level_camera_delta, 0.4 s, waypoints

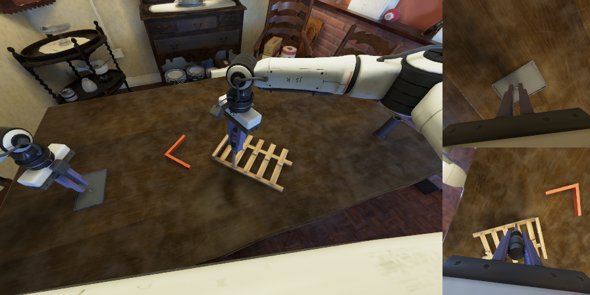R 49 452 358, 1 100 0, -60 1 80, 29. L -503 561 253, 0 100 0, 10 0 99, 13. Base. Head -7 53. Camera 607, 0 80 61, 100 0 0

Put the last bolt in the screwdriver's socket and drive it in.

R500508500500500500471 L513508495500521500503 B500500500
